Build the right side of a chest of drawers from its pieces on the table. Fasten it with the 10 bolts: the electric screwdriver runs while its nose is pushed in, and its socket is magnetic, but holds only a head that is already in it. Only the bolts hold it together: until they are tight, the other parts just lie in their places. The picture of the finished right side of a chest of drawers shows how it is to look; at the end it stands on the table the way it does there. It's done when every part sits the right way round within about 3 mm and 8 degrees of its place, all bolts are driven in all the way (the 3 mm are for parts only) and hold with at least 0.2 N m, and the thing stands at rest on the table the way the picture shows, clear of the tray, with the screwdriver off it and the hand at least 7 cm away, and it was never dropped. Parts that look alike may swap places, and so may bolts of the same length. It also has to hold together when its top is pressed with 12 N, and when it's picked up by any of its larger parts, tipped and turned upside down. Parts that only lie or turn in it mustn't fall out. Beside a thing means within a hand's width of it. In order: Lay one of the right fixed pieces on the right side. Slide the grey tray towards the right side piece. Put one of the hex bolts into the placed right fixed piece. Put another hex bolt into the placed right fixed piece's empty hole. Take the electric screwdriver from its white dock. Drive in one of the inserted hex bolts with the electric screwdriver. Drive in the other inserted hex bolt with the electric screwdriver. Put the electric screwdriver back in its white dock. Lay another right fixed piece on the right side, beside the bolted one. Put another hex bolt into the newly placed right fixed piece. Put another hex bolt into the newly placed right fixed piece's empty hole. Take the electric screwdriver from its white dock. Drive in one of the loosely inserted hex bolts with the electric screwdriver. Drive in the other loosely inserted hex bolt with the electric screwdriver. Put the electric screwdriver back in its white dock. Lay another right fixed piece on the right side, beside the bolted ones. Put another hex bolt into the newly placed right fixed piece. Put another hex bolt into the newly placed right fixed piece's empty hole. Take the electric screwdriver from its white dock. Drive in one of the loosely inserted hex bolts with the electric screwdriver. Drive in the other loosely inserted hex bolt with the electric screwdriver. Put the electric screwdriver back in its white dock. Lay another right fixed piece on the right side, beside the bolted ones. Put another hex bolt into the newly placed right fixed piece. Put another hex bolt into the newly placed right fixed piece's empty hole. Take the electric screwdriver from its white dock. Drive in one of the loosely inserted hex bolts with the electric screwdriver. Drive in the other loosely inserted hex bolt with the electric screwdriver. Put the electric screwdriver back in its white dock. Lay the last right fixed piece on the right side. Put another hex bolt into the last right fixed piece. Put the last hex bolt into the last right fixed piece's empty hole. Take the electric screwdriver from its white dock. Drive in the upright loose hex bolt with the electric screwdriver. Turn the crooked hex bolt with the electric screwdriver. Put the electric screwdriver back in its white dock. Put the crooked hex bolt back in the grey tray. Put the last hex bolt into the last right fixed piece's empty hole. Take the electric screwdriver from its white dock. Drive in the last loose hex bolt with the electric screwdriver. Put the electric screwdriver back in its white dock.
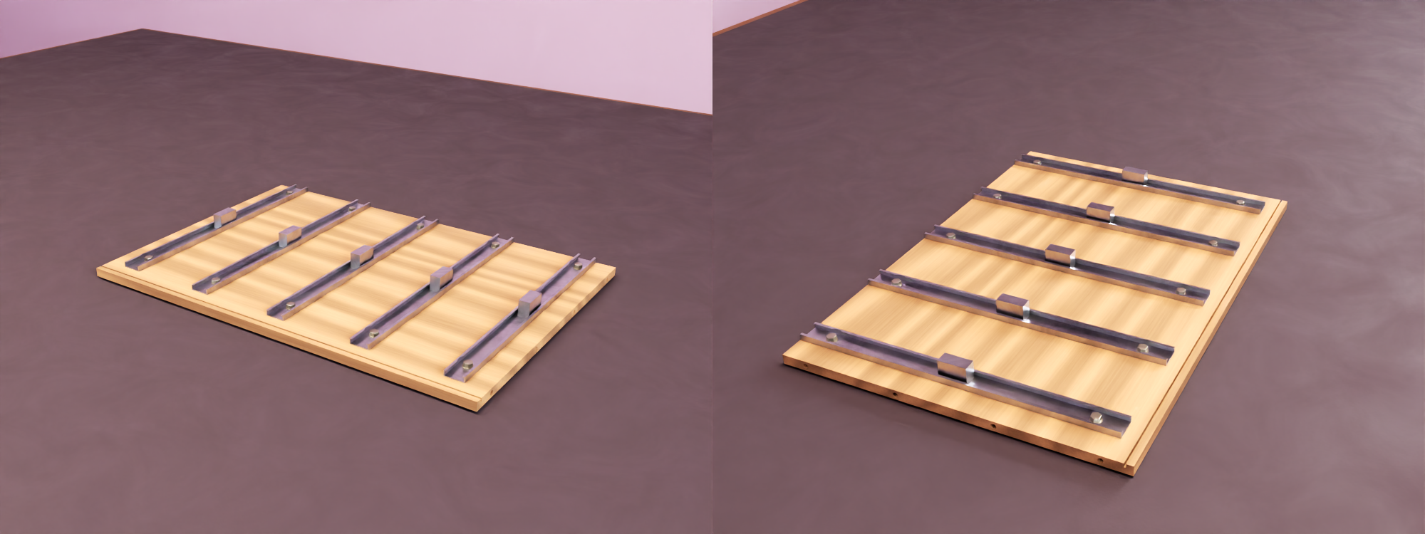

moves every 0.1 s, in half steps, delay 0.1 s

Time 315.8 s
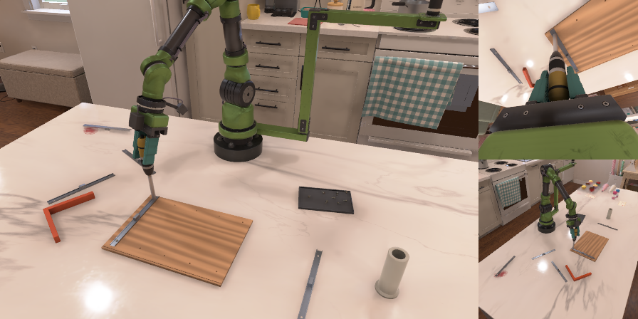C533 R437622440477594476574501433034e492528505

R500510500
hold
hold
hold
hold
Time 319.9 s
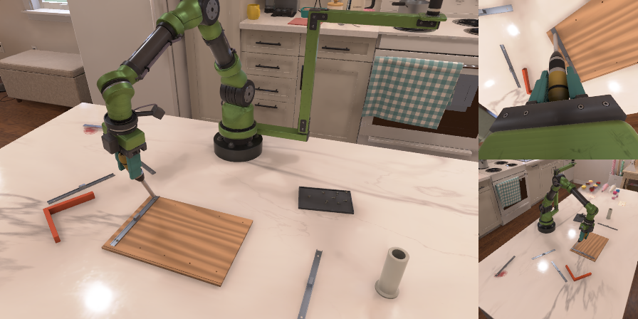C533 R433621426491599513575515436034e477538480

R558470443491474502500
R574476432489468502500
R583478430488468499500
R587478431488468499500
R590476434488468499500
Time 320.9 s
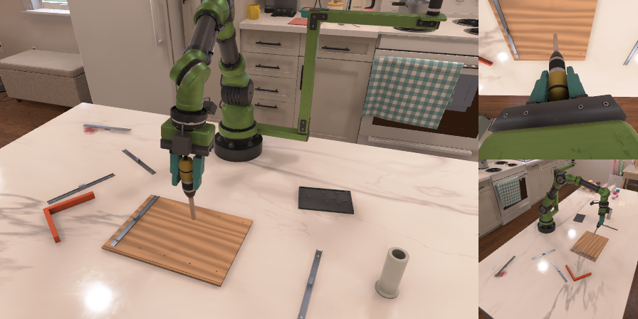C533 R475608394490599489598508482034e488537477

R598476454490470498500
R602476457488472497500
R603478461489472495500
R604478464489470495500
R606480466489472495500
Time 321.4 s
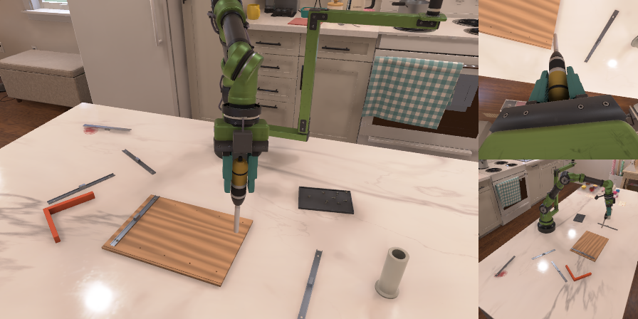C533 R502603382497597477599505509034e494539472

R609480469489472495500
R608478473489472495500
R608478475489472495500
R609478479491474496500
R612476484491474494500
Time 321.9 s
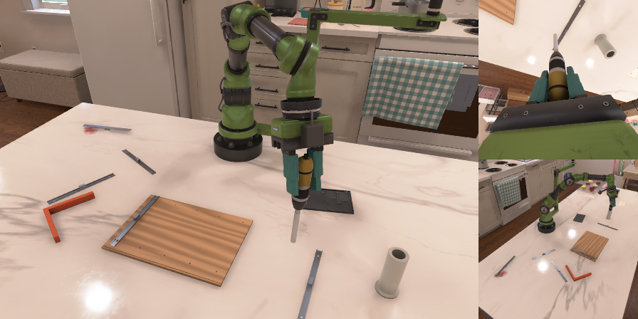C533 R531597374508594468594504534034e501543466

R615478488489474494500
R613480490489474494500
R610482493491474494500
R601488496491476494500
R587506497493480496500
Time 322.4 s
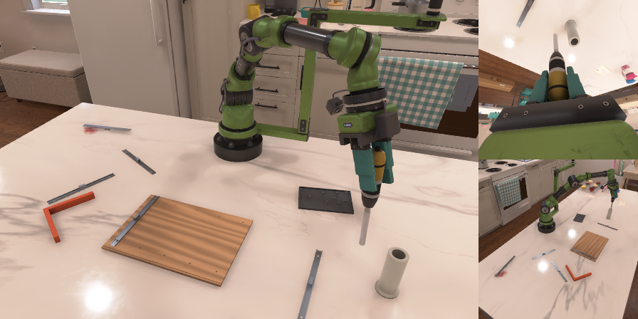C533 R562592371521591464583503556034e513551459

R564526496498486498500
R540552494504492501500
R521570490507498504500
R511578486511500505500
R509576486511500505500
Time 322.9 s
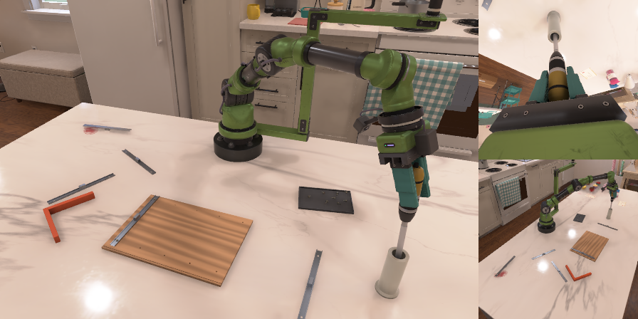C533 R577602369526591467576502565034e522561454

R505572489509500506500
R504560493505500505500
R501542494
R500528498502500500500
R498520500
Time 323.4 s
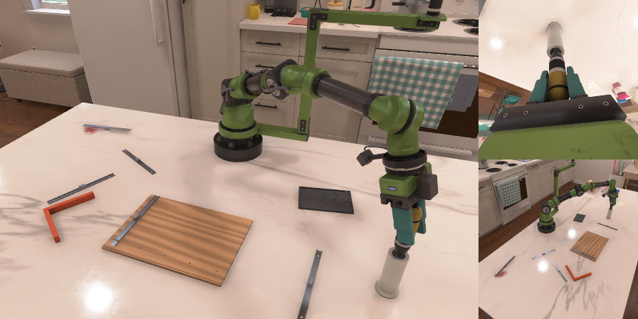C533 R579619366522594473576501565034e526572448

R500514500
R500506500
hold
hold
hold
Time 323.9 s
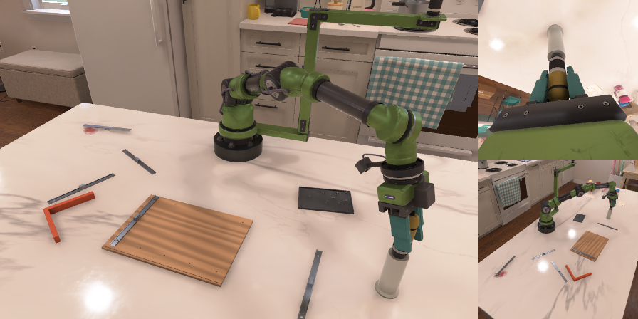C533 R579623366521594474576501565034e526573448

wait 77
R502502500500500498518
hold
hold
hold
hold
hold
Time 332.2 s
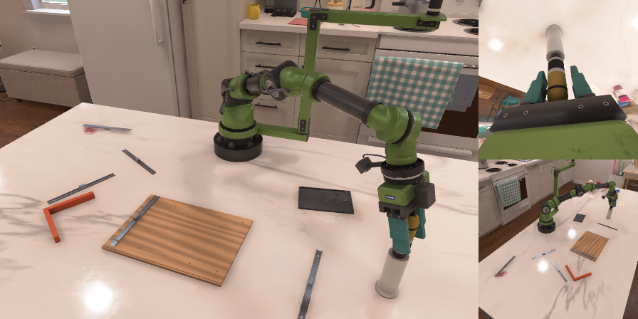C533 R579623367522594474576500565052e526573448

hold
R498492500498500500500
R498480500495500497500
R498452500487500493500
R498428500482500490500
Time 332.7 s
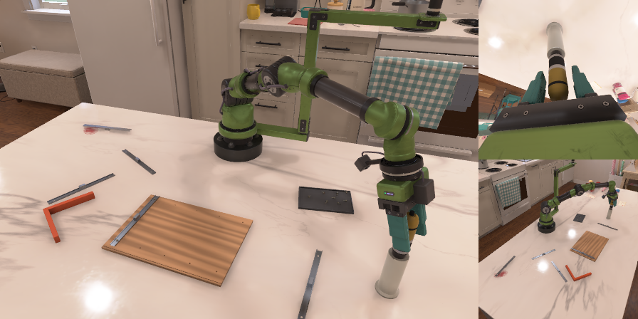C533 R579620366524593471576501565052e525570449

R496410501480500489500
R489406504481498494479
R471422504489492504500
R450450503501486515500
R427492504513480525500
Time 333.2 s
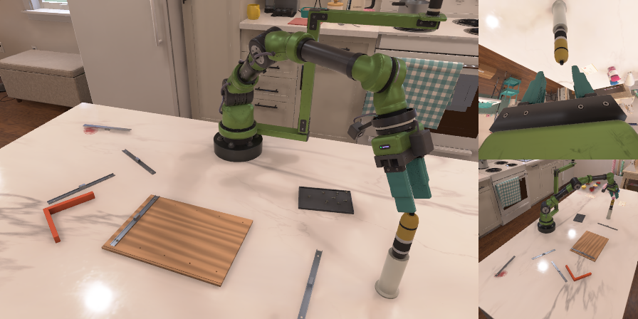C533 R574598367528587459573508568052e517556456

R414534510520476531500
R416566510522476529500
R424584510521478525500
R438596513518480520500
R444602514517482516500
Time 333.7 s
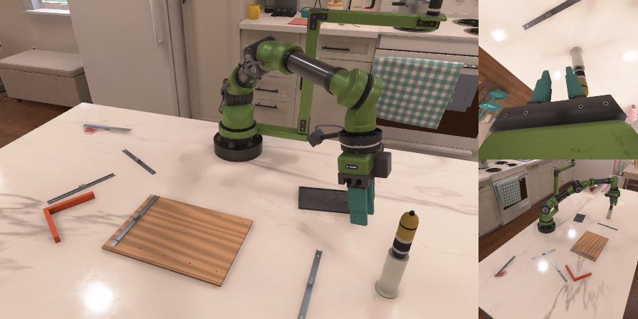C533 R553611369512597479555511583031e514560452

R450602514517484514500e479530475
R453600510518484512500
R459600509516486510500
R464598506514488509500
R472588504511490506500
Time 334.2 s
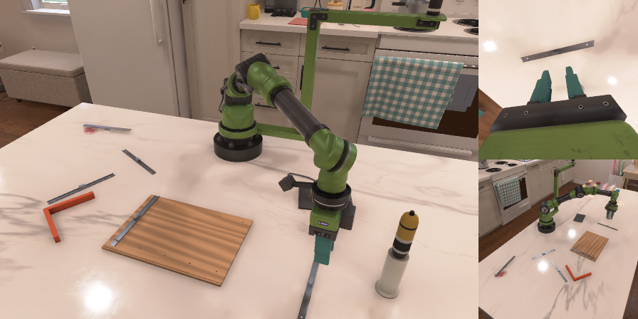C533 R540639372502600496541503591031e509568446

R485570503505494503500
R493544503
R498522500
hold
hold
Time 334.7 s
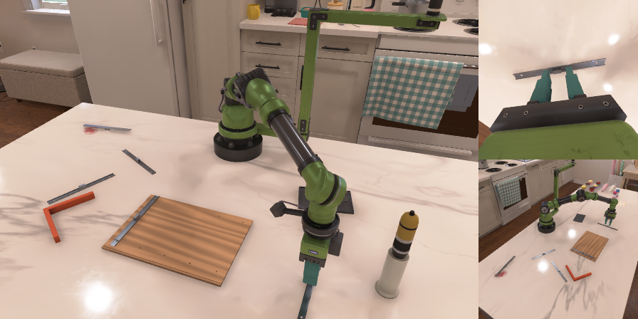C533 R537653373500600500537500593031e508575442

hold
hold
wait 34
R500504500
R498508498
R498514498
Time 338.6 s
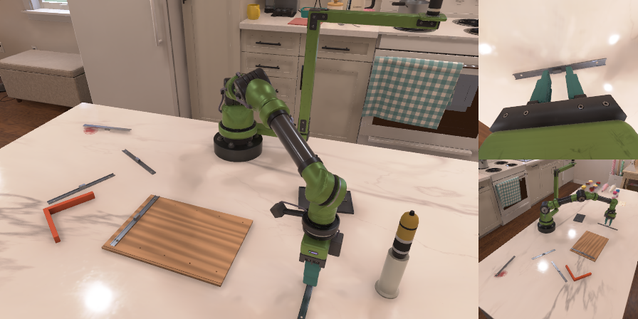C533 R537653373500600500537500593031e508575442

R498518498
R500520498
R500514498
R500508498
hold
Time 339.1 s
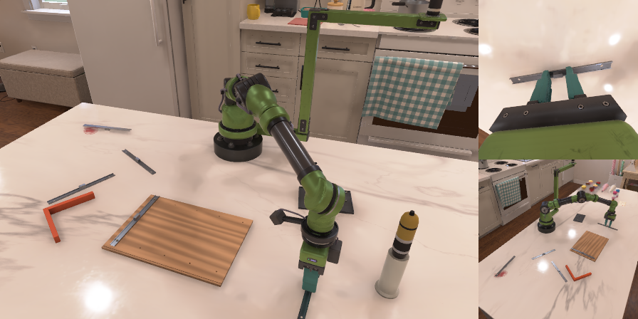C533 R537657372500600500537500593031e508578441

hold
R500500500500500500469
hold
hold
hold
hold
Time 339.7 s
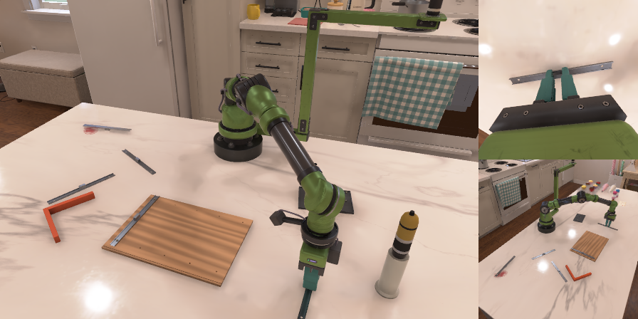C533 R537657372500600500537500593017e508578441

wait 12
R500498500
R500494500
R500488500
R489478502500498500500
R472466506
R444466512502496500500
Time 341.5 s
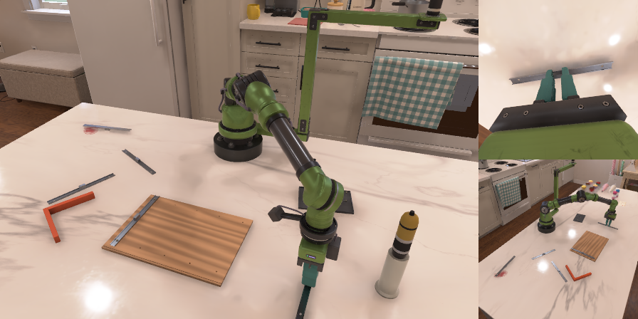C533 R535654372500600500537500593017e508576442

R418474519502494502500
R402486526502494502500
R395494532502494502500
R392498536502494500500
R393498538502494500500
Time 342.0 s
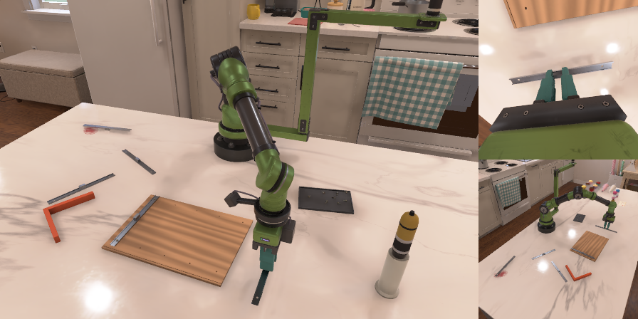C533 R511649379499600500532500595017e494564447

R395498540
R394500544
R397500551e442472540
R398498553
R399498558
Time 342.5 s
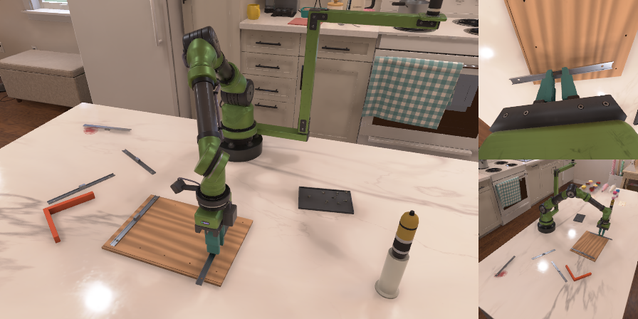C533 R483649391499600501530500595017e478555457

R402498562502502500500
R404496563500504500500
R408496566500506498500
R416498565500506498500
R427504560500506500500
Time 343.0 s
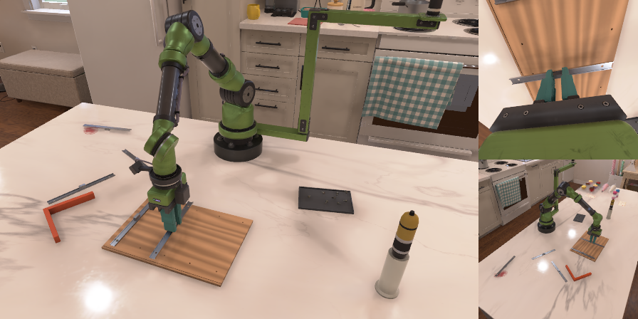C533 R457648408500600501533499594017e467548471

R450514542500504500500
R472524527500504500500
R489522512500502500500
R497516503
hold
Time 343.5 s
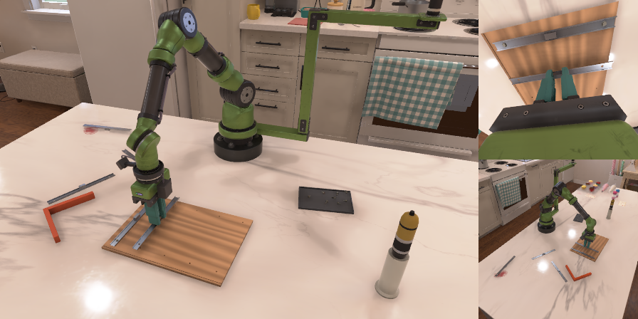C533 R447652417500600500536500593017e462547476

hold
hold
hold
R500500500
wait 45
R500502500
R502506500500500502500
R502510500
R502510500
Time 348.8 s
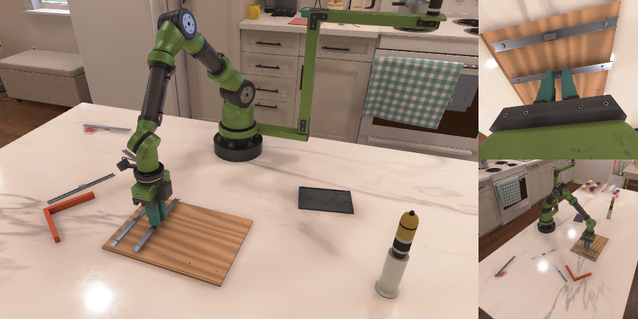C533 R447654417500600500536500593017e462547475

R500508500
R500506500
hold
hold
hold
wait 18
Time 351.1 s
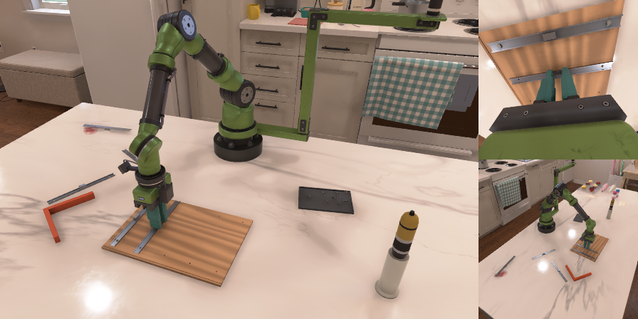C533 R448655417499600500536500593017e462548475

hold
hold
hold
hold
hold
hold
hold
hold
hold
hold
hold
hold
hold
hold
hold
hold
hold
hold
hold
hold
R500500500
R500498502
hold
R498500500
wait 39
R500500500500500500515
R500500500500500500513
hold
hold
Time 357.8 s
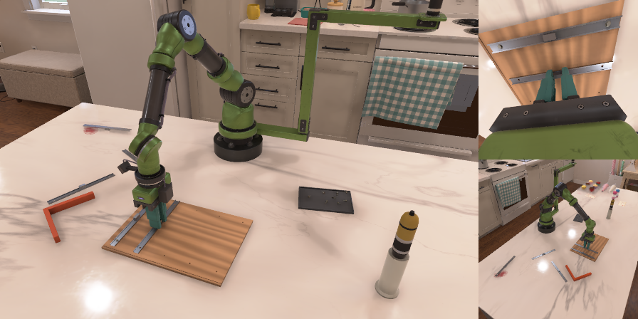C533 R447655417499600500536500593017e462548475

hold
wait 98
R500498500
R502494500
R504488501500502500500
R508482500500506498500
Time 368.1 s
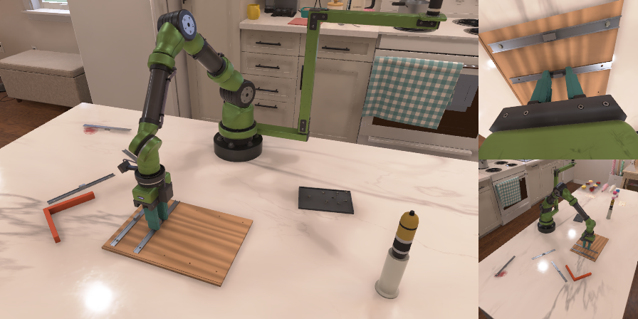C533 R447655417499600500536500593030e462548475

R529478496499516494500
R555480492498530489481
R582486489500546484500
R601492489502560480500
R610496493504566480500
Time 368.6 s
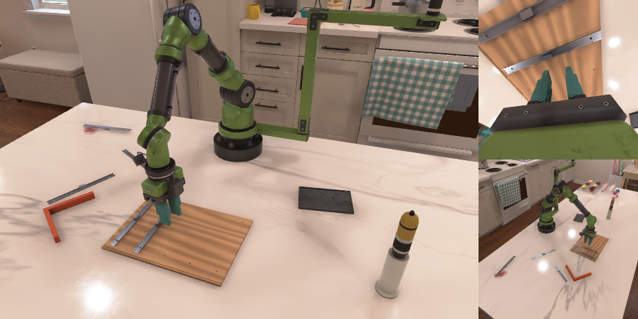C533 R459650415507600499556497583030e466545476

R611494496507568479500
R613496500509568477500
R611496506513568480500
R608500511516568481500
R605502517518568482500
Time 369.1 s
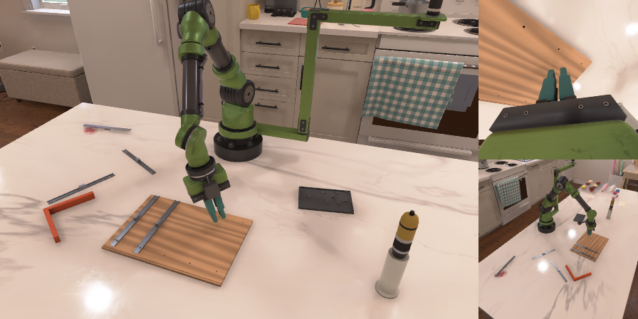C533 R489649415524597496592479534011e476541475

R604502521520568482500
R604498523520566482500
R601494524522566482500
R600492528524566483500
R596492529526566485500
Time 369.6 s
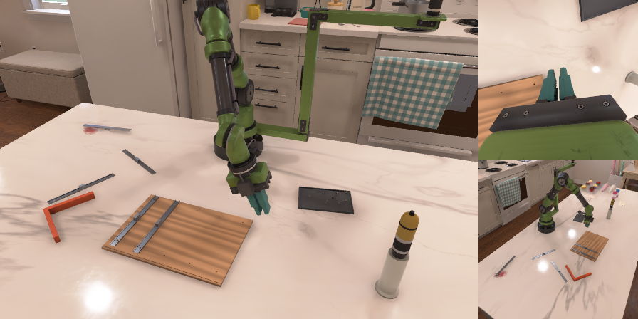C533 R517649420536593495588464469011e486538475

R591496532528566486500
R588500536530566486500
R585502541530566486500
R583500543529564488500
R581496542531564488500
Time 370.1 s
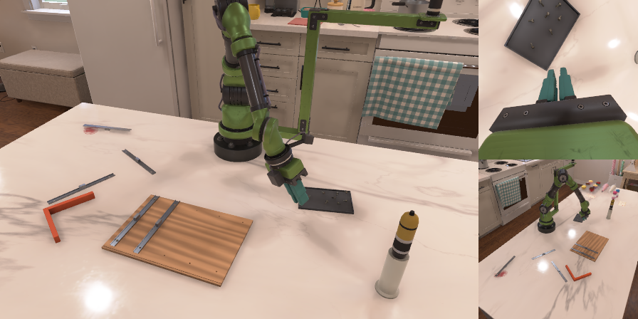C533 R542648430545589493546471416011e496536478

R577496541531562488500
R573500543531560490500
R557508537526550491500
R539514527518536494500
R521516515511520496500
